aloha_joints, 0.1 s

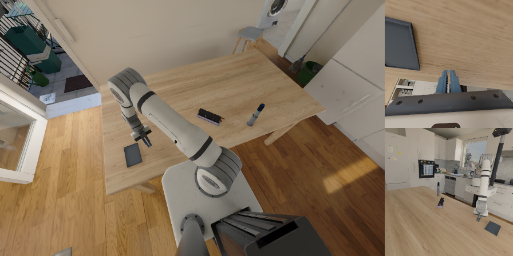R joints -32 64 90 11 61 2, 414 271 808, -57 -16 -81, 36 -93 -7, 6. Torso joints 596. Base. Camera -13 126 1612, 48 -18 -86, -35 -94 0
[-0.567, 1.123, 1.574, 0.198, 1.068, 0.027, 0.05, 0.596, 0.000, 0.000, 0.000]

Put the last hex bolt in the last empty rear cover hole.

[-0.449, 1.041, 1.734, 0.246, 0.883, 0.037, 0.05, 0.596, 0.000, 0.000, 0.000]
